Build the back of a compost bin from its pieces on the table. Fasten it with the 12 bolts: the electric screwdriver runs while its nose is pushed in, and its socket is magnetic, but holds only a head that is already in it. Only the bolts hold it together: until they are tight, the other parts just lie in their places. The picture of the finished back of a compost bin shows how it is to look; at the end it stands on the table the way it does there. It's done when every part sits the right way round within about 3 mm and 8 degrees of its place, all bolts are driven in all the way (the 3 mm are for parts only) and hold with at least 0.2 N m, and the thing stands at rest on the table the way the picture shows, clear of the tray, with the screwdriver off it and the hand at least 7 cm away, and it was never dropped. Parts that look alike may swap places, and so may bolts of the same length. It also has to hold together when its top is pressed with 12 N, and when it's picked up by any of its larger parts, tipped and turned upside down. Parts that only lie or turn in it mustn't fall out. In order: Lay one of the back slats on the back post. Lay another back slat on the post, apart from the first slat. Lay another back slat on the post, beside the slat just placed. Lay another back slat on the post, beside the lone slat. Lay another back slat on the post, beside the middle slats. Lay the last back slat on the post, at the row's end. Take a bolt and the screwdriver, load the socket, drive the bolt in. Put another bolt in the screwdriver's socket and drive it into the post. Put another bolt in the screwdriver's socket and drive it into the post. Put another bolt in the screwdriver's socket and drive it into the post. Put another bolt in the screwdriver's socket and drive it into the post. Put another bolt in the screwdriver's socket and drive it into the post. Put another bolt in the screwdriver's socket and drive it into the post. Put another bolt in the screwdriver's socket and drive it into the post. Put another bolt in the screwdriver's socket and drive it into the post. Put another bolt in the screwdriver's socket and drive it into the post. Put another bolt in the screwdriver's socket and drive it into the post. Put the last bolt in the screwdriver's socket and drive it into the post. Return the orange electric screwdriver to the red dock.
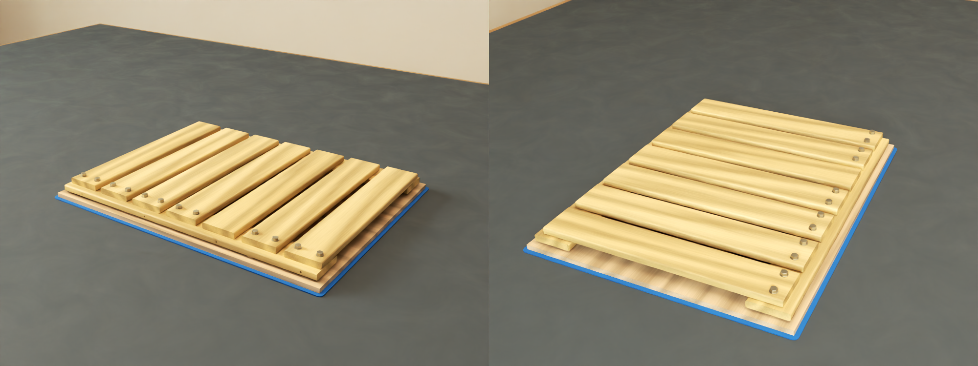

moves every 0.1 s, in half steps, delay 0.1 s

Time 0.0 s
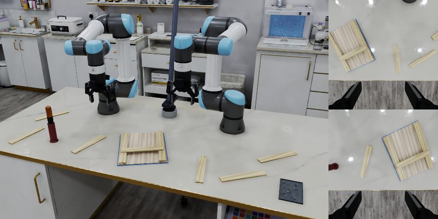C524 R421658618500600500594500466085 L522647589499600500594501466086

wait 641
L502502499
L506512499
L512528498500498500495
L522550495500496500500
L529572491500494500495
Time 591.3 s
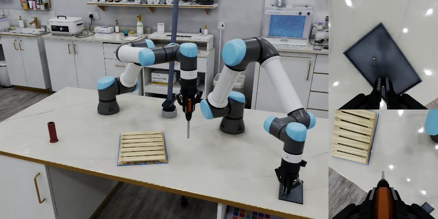C524 R530658594502600499595499532030 L631724528499600499554500416007

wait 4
L500496500
L500492500
L508490502
L516490507
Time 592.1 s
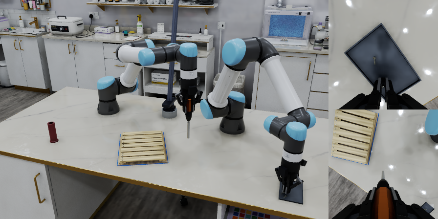C524 R530658594502600499595499532030 L631723528499600499554500416007

L525494511
L532498512
L528504510
L517506506
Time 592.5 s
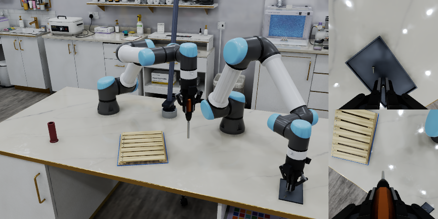C524 R530658594502600499595499532030 L637722530499600499554500416007

L509508504
L503508501
hold
L499502498
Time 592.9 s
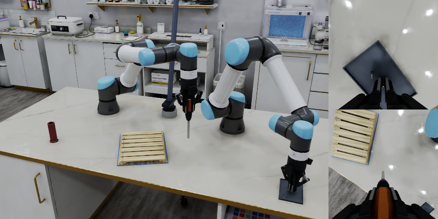C524 R530658594501600499595499532030 L638724531499600499554500416007

hold
L500500500
hold
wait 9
L500500500500500500506
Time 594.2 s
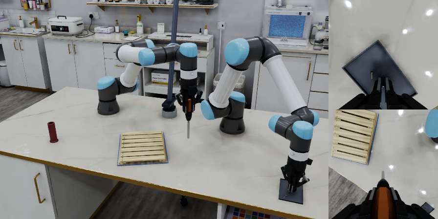C524 R530658594502600499595499532030 L638724531499600499554500416007

hold
hold
L500498500
L501494502
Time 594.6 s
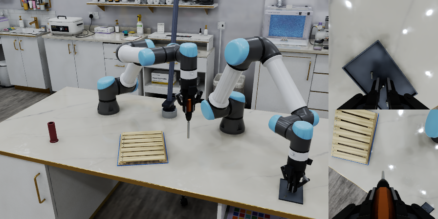C524 R530658594502600499595499532030 L638724531499600499554500416013

L497490499
L493486495
L486484487500498500500
L479484479500494500500
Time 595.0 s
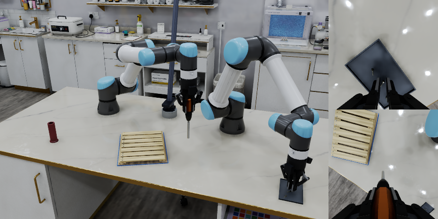C524 R530658594501600499595499532030 L636721530500600499555500416013

L470488475500494500500
L467490473500494500500
L467490470500494500500
L466490468500494500500
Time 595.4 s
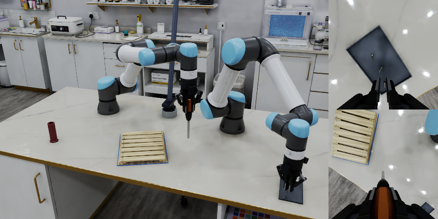C524 R530658594501600499595499532030 L630718524500600499559500419013

L473492476
L480496484500498500500
L491500491
hold
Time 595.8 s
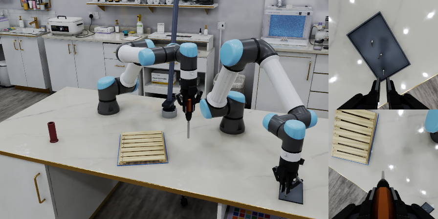C524 R530658594501600499595499532030 L625717520500600500561500421013

hold
hold
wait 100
L505502504
L512506509
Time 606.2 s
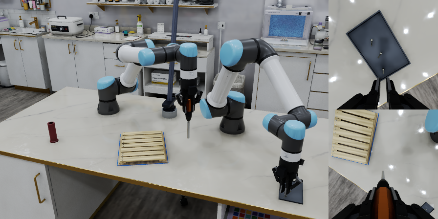C524 R530658594502600499595499532030 L626717520500600500561500420013

L519512514
L523516517
L519516514
L511514508
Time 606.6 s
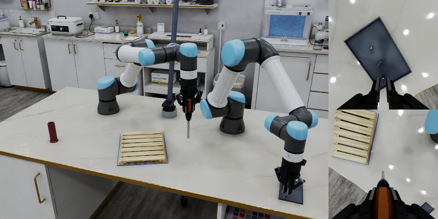C524 R530658594502600499595499532030 L630720523500600500561500420013

L504512503
L501510502
L500506500
L502506499
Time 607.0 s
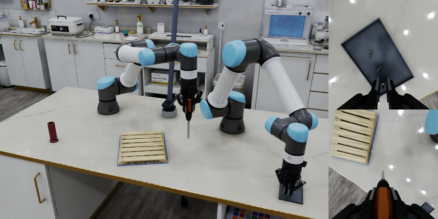C524 R530658594502600499595499532030 L630722523500600500561500420013

hold
L500504500
L498504501
hold
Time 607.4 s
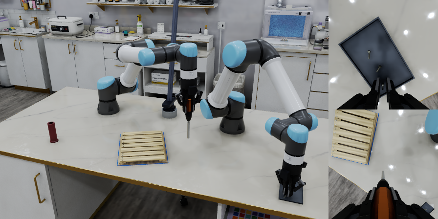C524 R530658594502600499595499532030 L630723523500600500561500420013

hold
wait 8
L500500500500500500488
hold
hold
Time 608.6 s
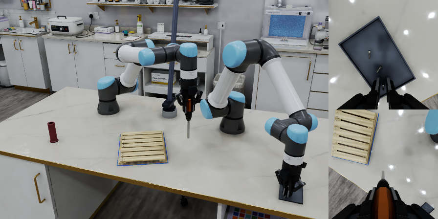C524 R530658594502600499595499532030 L630723523500600500561500420007

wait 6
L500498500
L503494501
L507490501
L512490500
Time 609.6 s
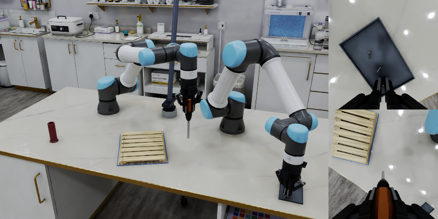C524 R530658594502600499595499532030 L631722523500600499561500420007

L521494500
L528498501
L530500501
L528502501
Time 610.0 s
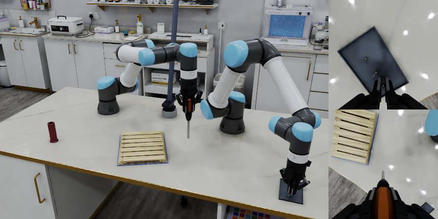C524 R530658594502600499595499532030 L636722524500600500561500420007

L519506501
L509508500
L503506498
L500506500
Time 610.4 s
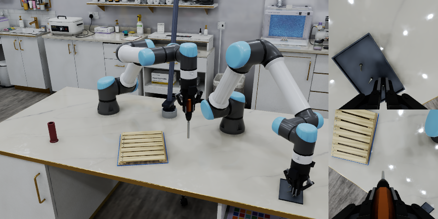C524 R530658594502600499595499532030 L639723524500600500561500421007

hold
L498502501
hold
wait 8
L500500500500500500514
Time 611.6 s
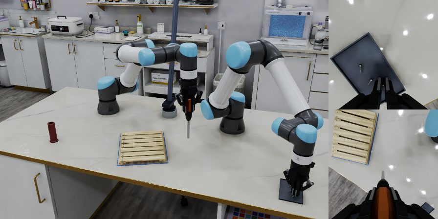C524 R530658594502600499595499532030 L639723524500600500561500420007

L500500500500500500506
hold
hold
hold
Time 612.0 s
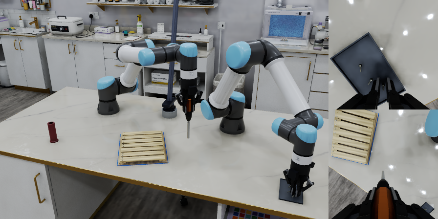C524 R530658594502600499595499532030 L639724524500600500561500420013

L502496499
L499492498
L496484497
L492480493500500500497
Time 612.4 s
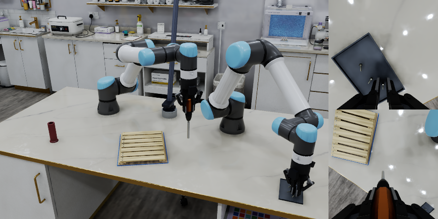C524 R530658594501600499595499532030 L639722524500600500561500420013

L486476487
L482478487
L484484488
L489492492
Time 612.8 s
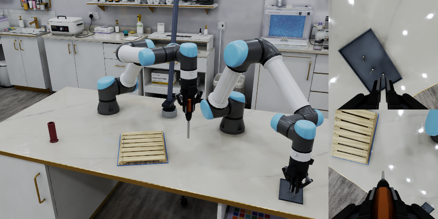C524 R530658594501600499595499532030 L636717521500600499561500421009

hold
L500498500
hold
hold
hold
L500500500
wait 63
L500504500
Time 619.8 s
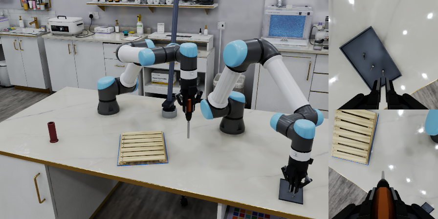C524 R530658594502600499595499532030 L635717521500600500561500421009

L500512500
L500520500
L500524500
L500522500
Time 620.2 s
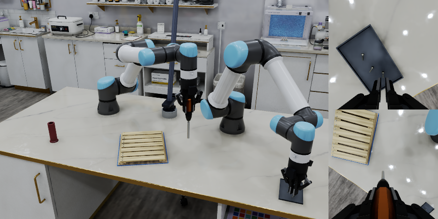C524 R530658594502600499595499532030 L635721521500600500561500420009

L500516500
L500510500
L500508500
hold
